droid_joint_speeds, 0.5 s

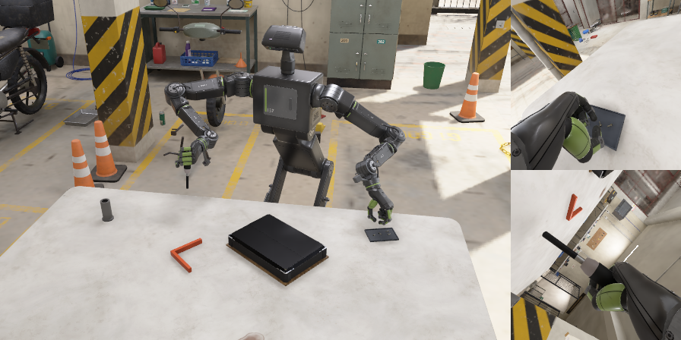R joints 87 53 -120 120 -27 -76 28, 561 -269 230, 77 -64 0, 64 77 0, 0, tips 35 62 104, 20 36 69, 6 35 71, -9 31 65, -22 31 61. L joints -26 57 16 111 20 -74 98, 369 543 45, 28 -6 -96, -22 -98 -1, 2, tips 17 -34 106, 19 -59 107, 7 -43 74, -10 -40 66, -21 -39 59. Torso joints 406. Base. Camera 2012 857 1147, -78 -40 -47, -45 89 -1

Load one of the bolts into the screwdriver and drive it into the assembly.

[0.00, 0.00, 0.00, 0.00, 0.00, 0.00, 0.00, 1.00, 0.000, 0.000, 0.000, 0.000, 0.000, 0.000, 0.000, 0.000, 0.000, 0.000, 0.000, 0.000, 0.000, 0.000, 0.000, 0.02, -0.03, -0.04, -0.05, -0.04, 0.04, 0.01, 0.98, 0.000, 0.000, 0.000, 0.000, 0.000, 0.000, 0.000, 0.000, 0.000, 0.000, 0.000, 0.000, 0.000, 0.000, 0.000, 0.000, 0.000, 0.000, 0.000]
